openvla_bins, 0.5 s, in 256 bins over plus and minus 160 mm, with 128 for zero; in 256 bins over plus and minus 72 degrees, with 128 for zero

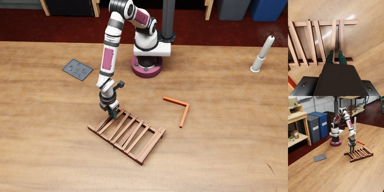R -145 87 1169, 1 55 83, -73 -56 38, 17. Camera 1084, -3 -55 -84

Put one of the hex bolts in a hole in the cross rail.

78 72 157 132 141 163 42
